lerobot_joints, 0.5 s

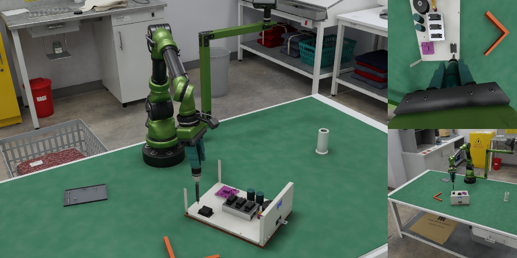R joints 7 10 -5 102 -12 74 109, 401 -53 211, 12 10 -99, 58 -81 -1, 31. Camera 1417 -569 905, -79 40 -46, 47 88 -4
{"j1.pos": 6.9, "j2.pos": 10.4, "j3.pos": -4.9, "j4.pos": 101.5, "j5.pos": -11.8, "j6.pos": 73.8, "j7.pos": 108.5, "grip.pos": 33}

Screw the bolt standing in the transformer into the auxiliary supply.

{"j1.pos": 6.5, "j2.pos": 11.8, "j3.pos": -4.7, "j4.pos": 102.2, "j5.pos": -10.7, "j6.pos": 71.2, "j7.pos": 109.6, "grip.pos": 0}
